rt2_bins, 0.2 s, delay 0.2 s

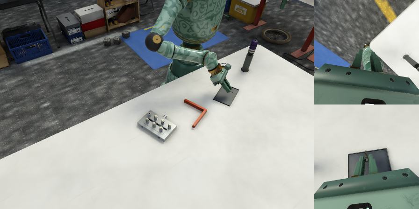R 453 -297 50, 68 16 -72, 22 -98 0, 13. L 400 361 267, 0 0 -100, 30 -95 -1, 24. Base. Camera 758 -1227 911, -45 51 -74, 75 66 0

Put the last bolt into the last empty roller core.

0 114 100 144 117 151 130 254 128 128 128 128 128 128 199 128 128 128
